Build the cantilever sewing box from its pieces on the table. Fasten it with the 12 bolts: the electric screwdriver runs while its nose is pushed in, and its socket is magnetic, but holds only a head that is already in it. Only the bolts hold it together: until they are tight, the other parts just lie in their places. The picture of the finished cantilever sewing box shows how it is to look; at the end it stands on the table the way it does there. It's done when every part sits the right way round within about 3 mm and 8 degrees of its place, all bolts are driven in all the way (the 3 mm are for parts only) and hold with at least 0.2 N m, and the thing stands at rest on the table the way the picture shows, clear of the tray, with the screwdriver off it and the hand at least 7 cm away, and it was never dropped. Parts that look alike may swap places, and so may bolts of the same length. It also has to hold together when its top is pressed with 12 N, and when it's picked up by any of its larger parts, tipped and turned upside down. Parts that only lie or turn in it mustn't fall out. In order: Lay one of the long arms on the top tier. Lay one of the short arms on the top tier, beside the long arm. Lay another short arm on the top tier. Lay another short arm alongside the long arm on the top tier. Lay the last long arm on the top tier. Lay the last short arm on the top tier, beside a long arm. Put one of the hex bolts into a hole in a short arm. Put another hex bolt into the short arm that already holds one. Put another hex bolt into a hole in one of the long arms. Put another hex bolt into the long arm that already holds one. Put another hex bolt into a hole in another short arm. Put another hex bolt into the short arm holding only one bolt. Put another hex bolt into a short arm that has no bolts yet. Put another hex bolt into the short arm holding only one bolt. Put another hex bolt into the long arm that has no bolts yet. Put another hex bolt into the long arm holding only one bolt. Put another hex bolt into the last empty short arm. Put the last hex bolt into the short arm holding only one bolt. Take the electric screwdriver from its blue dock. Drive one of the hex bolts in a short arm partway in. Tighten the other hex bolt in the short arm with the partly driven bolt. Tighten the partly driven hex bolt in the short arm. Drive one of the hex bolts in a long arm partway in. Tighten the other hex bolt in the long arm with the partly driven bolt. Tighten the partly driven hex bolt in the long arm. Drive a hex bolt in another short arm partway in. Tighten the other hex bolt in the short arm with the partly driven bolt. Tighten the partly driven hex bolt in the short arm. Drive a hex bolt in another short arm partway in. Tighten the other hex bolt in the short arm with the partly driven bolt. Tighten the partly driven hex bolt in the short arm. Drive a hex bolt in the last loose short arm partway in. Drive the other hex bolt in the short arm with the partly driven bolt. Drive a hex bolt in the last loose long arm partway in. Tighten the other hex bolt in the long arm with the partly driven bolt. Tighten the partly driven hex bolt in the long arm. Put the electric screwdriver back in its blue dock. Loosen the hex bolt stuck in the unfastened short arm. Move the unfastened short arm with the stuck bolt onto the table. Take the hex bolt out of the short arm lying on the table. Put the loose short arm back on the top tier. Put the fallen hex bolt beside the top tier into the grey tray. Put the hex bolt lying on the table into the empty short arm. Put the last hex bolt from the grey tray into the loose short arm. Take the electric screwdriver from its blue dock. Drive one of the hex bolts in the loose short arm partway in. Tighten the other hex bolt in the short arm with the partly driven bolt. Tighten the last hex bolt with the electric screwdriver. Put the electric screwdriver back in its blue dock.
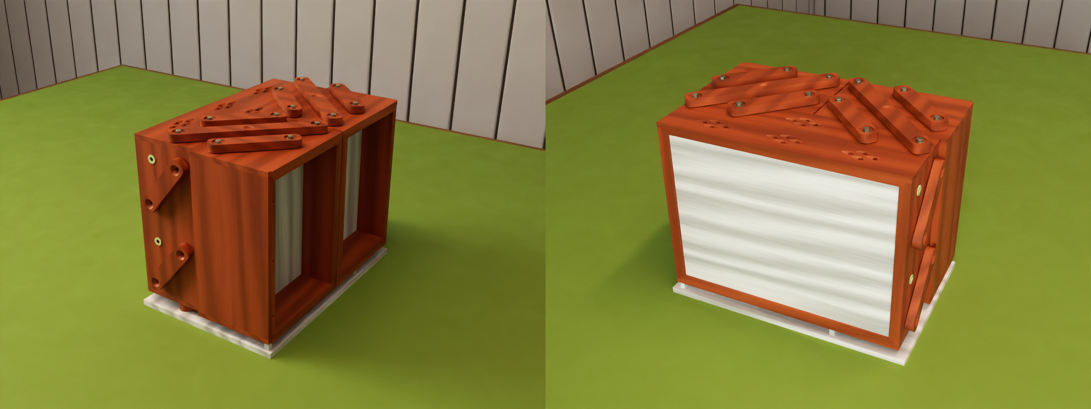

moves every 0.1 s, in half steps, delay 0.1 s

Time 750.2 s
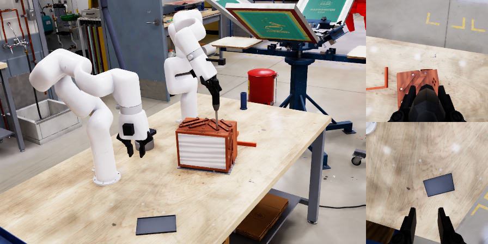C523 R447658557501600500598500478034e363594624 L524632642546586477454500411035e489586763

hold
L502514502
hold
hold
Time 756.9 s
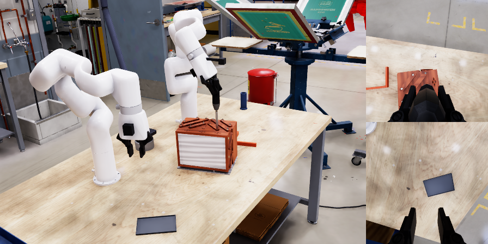C523 R447658557500600500598500478034e363594624 L524631641545586478455501411035e490586762

L512466495
L533474489
L554480481
L556490481
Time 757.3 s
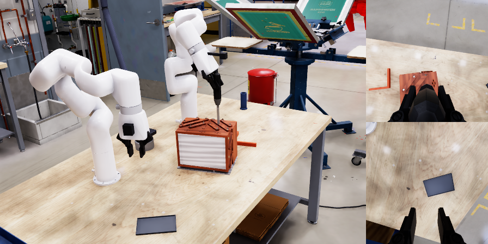C523 R447658557501600500598500478034e363594624 L527625640546586478454501411035e491587760

L541496484
L519496490
L508498497500500500500
hold
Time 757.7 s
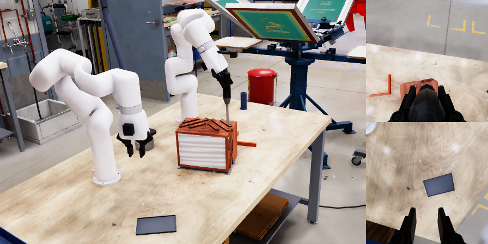C523 R447658557500600500598500478034e363594624 L536624637545586478455501411035e493587756

hold
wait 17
L500500500
L498506500
L496512502
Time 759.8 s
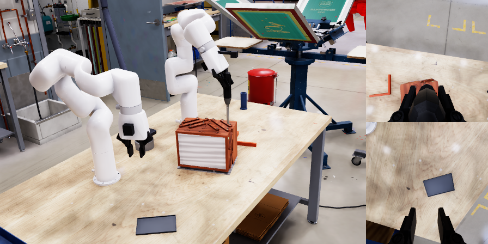C523 R447658557501600500598500478034e363594624 L536624637545586478455501411035e493587755

L494516503
L494514503
L496512500
L500510500
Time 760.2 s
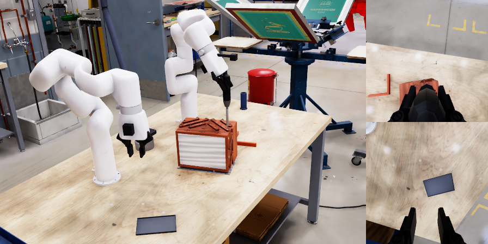C523 R447658557501600500598500478034e363594624 L535627637545586478455501411035e493587756

L500508500
L500506502
L500504500
L500502500
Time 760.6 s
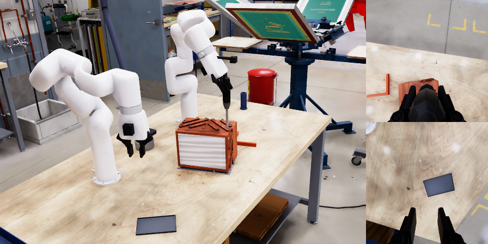C523 R447658557501600500598500478034e363594624 L535630637545586478455501411035e493587756

L500504500
L500504500
L500504500
L500506500
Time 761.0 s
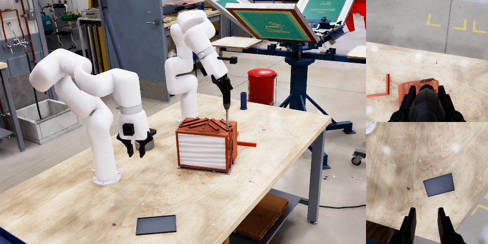C523 R447658557501600500598500478034e363594624 L535630637545586478455501411035e493587757

hold
hold
hold
hold
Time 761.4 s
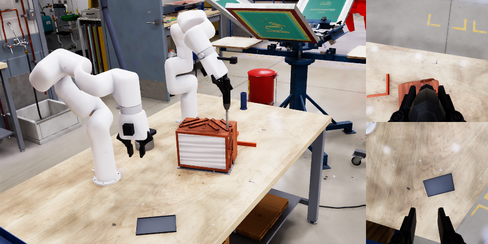C523 R447658557501600500598500478034e363594624 L535630637545586478455501411035e493587757

hold
L500504500
hold
hold
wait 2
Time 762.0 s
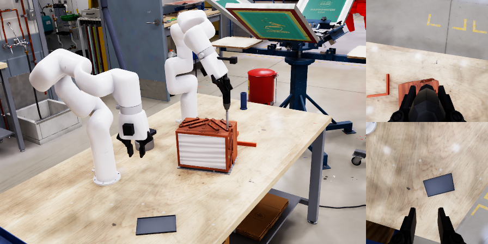C523 R447658557501600500598500478034e363594624 L535630637546586478455501411035e493587757

hold
hold
hold
hold
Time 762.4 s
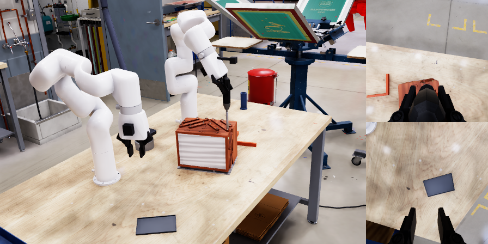C523 R447658557501600500598500478034e363594624 L535630637546586478455501411035e493587757

hold
hold
L500502500
hold
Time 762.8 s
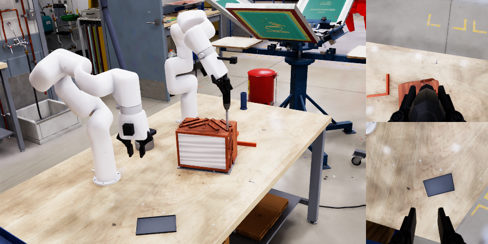C523 R447658557501600500598500478034e363594624 L535630637546586478455501411035e493587757

hold
hold
hold
hold
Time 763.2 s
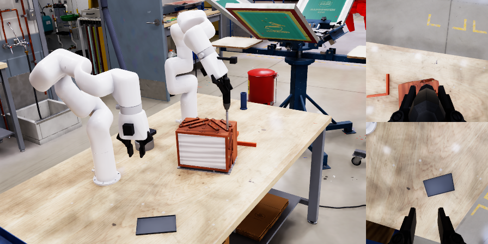C523 R447658557501600500598500478034e363594624 L535630637546586478455501411035e493587757

hold
hold
hold
hold
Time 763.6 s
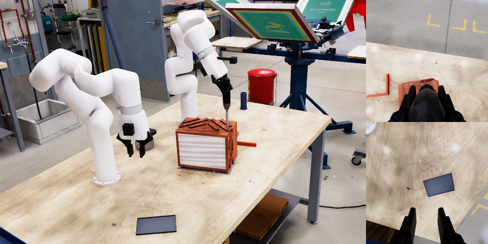C523 R447658557501600500598500478034e363594624 L535630637546586478455501411035e493587757

hold
hold
hold
hold
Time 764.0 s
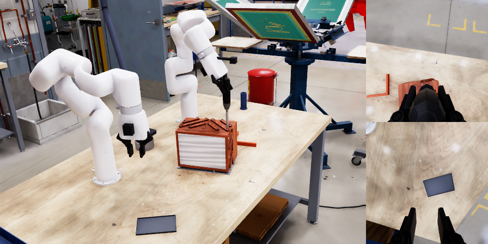C523 R447658557501600500598500478034e363594624 L535630637546586478455501411035e493587757

hold
L500500500
hold
hold
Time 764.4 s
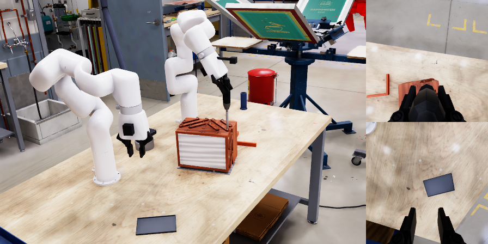C523 R447658557501600500598500478034e363594624 L535630637546586478455501411035e493587757

hold
hold
hold
hold
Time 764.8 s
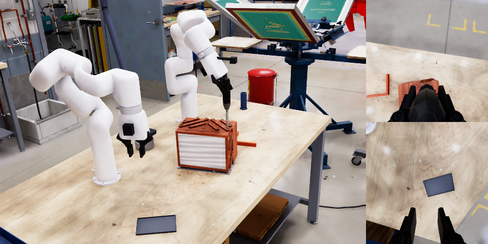C523 R447658557501600500598500478034e363594624 L535630637546586478455501411035e493587757

hold
hold
hold
hold
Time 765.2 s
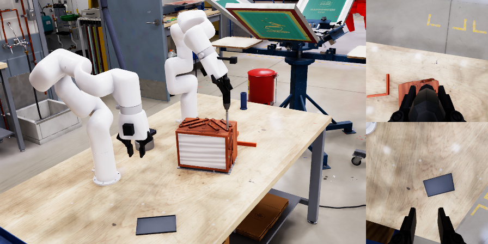C523 R447658557501600500598500478034e363594624 L535630637546586478455501411035e493587757

L500504500
L500506502
L500510502
L500514502
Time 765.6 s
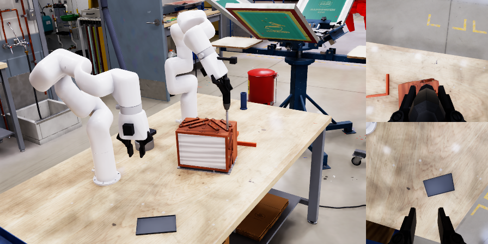C523 R447658557501600500598500478034e363594624 L535630638546586478455501411035e493587757

L500516502
L500516502
L500516502
hold
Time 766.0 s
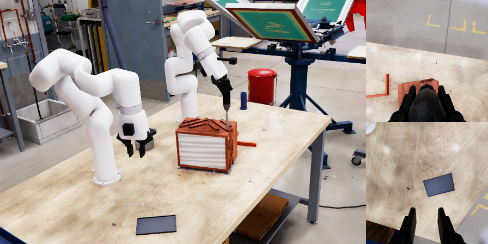C523 R447658557501600500598500478034e363594624 L535631638546586477455501411035e492587757

hold
hold
hold
hold
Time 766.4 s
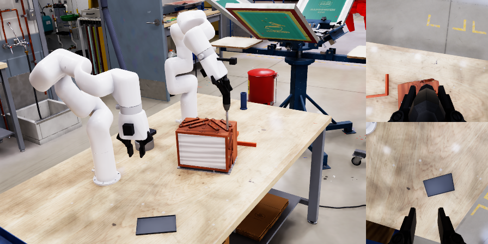C523 R447658557501600500598500478034e363594624 L535631638546586477455501411035e492587758

hold
L502514502
hold
hold
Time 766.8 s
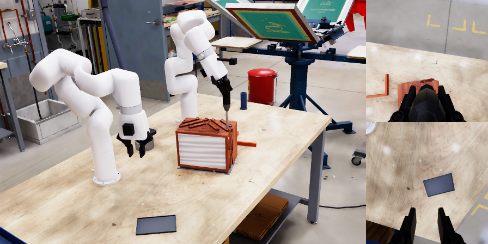C523 R447658557501600500598500478034e363594624 L535631638546586477455501411035e492587758

L502510500
L502502500
L502500498
L500500500
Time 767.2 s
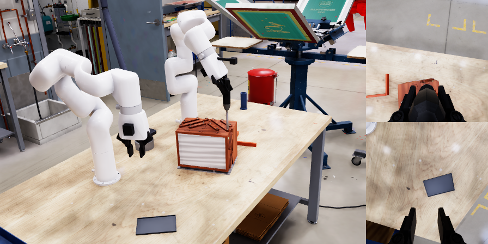C523 R447658557501600500598500478034e363594624 L535631638545586478455501411035e492587757

hold
hold
hold
hold
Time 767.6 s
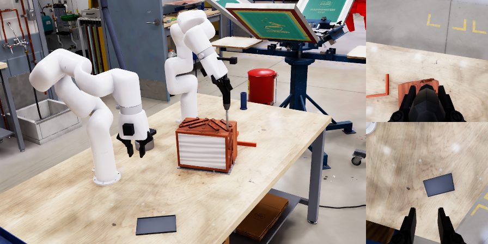C523 R447658557501600500598500478034e363594624 L535631638546586478455501411035e492587757

hold
hold
hold
L500508500
L500514502
